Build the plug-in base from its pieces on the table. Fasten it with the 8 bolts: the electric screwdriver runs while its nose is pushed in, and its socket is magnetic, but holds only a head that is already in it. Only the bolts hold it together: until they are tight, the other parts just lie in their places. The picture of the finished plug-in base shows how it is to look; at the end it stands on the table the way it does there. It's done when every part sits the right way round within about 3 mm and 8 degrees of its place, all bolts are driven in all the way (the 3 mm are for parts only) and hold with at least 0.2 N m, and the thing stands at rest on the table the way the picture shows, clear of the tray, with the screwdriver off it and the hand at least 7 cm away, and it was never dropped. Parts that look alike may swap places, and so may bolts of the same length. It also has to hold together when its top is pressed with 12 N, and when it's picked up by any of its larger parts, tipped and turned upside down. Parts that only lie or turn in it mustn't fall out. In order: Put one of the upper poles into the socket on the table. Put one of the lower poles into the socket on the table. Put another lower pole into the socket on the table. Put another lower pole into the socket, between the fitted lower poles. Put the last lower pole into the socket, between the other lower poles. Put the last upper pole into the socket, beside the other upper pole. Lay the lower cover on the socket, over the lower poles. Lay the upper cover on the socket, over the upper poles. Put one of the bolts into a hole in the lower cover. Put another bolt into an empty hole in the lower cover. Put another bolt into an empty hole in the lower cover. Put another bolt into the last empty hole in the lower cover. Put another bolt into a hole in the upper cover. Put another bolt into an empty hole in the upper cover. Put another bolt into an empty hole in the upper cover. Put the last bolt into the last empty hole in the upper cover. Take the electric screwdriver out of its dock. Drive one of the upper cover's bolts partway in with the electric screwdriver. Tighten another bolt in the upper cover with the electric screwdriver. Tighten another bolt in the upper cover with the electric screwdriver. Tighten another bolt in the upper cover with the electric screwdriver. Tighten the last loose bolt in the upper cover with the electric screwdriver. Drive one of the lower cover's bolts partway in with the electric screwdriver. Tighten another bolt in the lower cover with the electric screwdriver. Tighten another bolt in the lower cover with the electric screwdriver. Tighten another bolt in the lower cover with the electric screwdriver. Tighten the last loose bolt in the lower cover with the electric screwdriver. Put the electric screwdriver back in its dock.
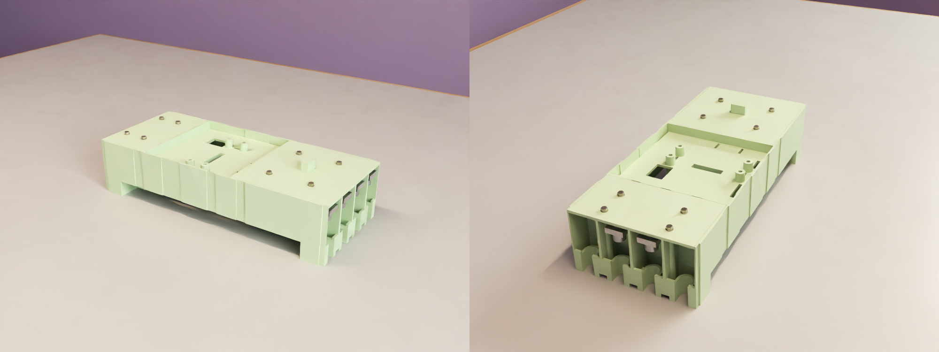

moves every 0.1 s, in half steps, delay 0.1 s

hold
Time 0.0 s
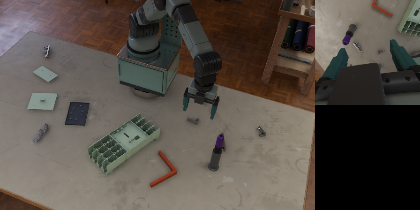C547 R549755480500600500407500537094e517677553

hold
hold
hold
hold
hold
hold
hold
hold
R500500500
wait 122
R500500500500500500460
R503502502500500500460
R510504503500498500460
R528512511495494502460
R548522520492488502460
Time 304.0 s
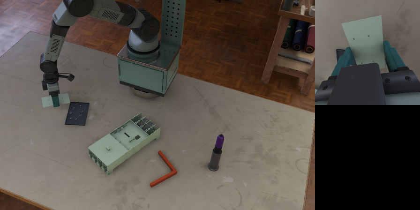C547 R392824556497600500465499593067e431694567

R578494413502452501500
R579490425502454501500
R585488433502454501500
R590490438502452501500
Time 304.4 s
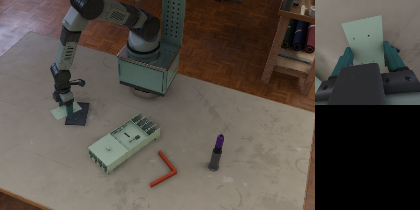C547 R409822539496600500435498576067e441691558

R593492444502450501500
R599490450502450501500
R600488455502452501500
R604486462502450501500
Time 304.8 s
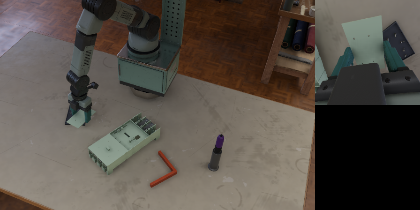C547 R429820527495600500413496548067e454687551

R605488467502448501500
R604488473503448502500
R608490478503446502500
R612492484503446502500
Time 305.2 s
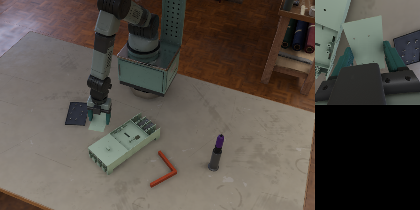C547 R451817521494600499401494512067e468683547

R611496493504446500500
R607498498504446500500
R606498502503444502500
R611498509503440502500
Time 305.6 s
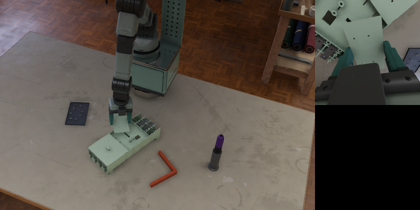C547 R474816519493600500404493473067e484681544

R609500517504442500500
R596506521504448500500
R576514520503460502500
R548518513502474501500
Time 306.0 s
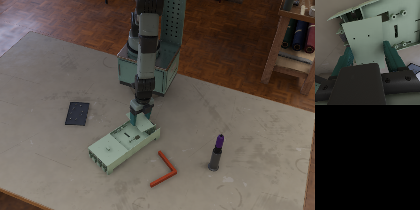C547 R495817523492600499423493437067e500680545

R523518508502488501500
R508514502501496498500
hold
R498502499500500500500
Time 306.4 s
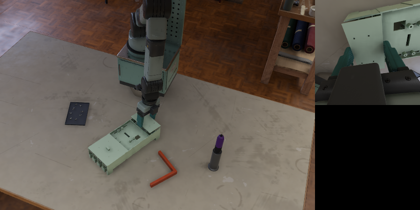C547 R500820524492600500428494430067e507682543

hold
hold
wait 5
R499502502
R498506503
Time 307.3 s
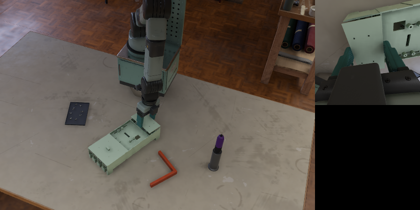C547 R500820524492600500428494430067e507682543

R498512503
R499514502499500502500
R500510500
R500506500
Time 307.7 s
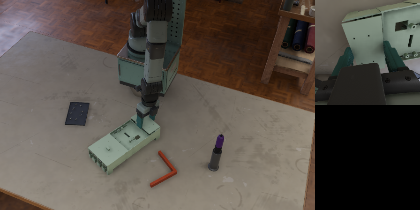C547 R499823525491600499428493431067e508684542

hold
R501500498498500499500
R500500496497500498500
R499502497496500495500
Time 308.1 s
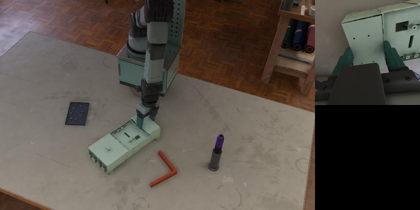C547 R499823525491600499428493431067e508685541

R499504502496500495500
R499504502496500495500
hold
hold
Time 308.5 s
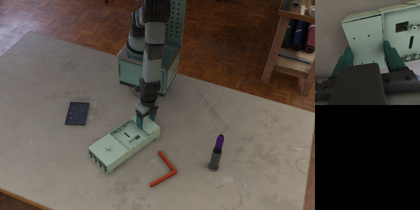C547 R499824525495600496428493431067e506685541

hold
R499504502
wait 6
R500500500498500499500
R500498500497500498500
R502496501494500494500
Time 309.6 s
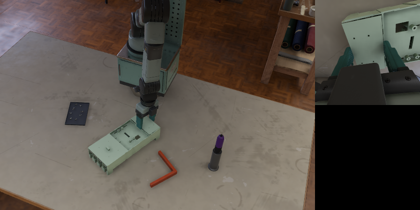C547 R499824525495600496428493431067e505685541

R503496499492500493500
R501498498494500494500
R500502500
hold
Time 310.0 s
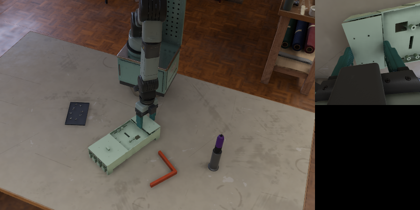C547 R500823525498600492428493431067e503684541

R497504501
R497504501499500502500
R498504499501500503500
R499504497503500504500
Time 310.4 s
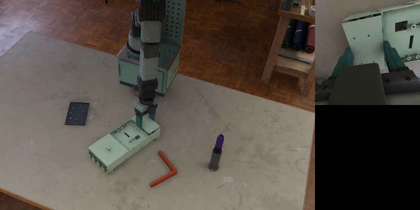C547 R499823525498600492428493431067e502684541

R499504497503500504500
R501504498503498504500
hold
R501506498502500501500
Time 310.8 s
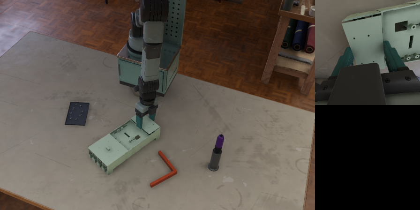C547 R499823525496600493428493431067e505684541

hold
hold
hold
hold
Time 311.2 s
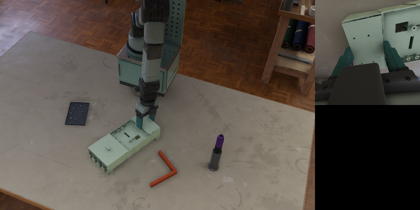C547 R499824525495600495428493431067e505685541

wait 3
R500500500
R500500500500500500500
R500498500503500504500
R499496502504500505500
R499496502503500504500
R500500500
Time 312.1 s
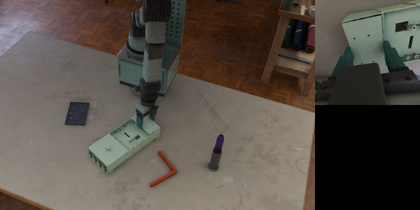C547 R499823525493600497429493430067e507685541

R503502499
R504502497
R502500497498500499500
R500502500497500496500
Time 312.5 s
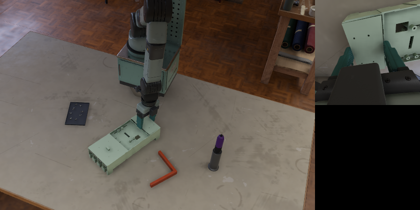C547 R500824525493600497429492430067e508685541

R499502502496500495500
R499502502496500495500
hold
R499504502
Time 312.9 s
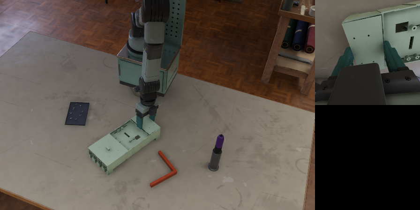C547 R500824525496600494428493431067e505685541

hold
hold
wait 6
R501502498497500498500
R501500498495500497500
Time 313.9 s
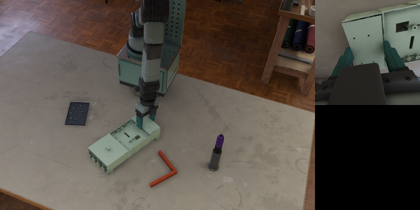C547 R499824525496600494428493431067e505685541

R501498498493500496500
R502496497492500493500
R502498497492500493500
hold
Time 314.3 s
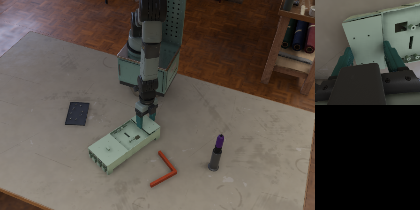C547 R500823524499600490428493431067e503684541

R497502501
hold
R499502502502500501500
R499502502504500505500
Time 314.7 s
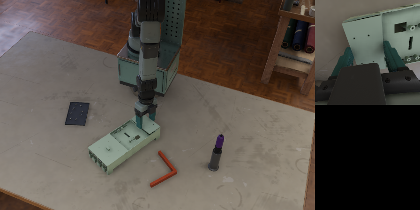C547 R499823524500599489428492431067e502684541

R499502502506500506500
R499502502504500505500
R500502500503500502500
hold
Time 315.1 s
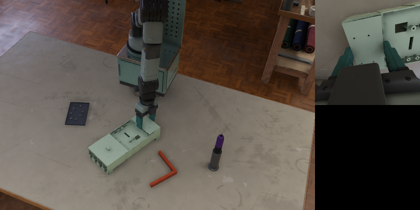C547 R500824524497600492428492431067e504685541

hold
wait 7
R500500500499500502514
R500500500499500502507
hold
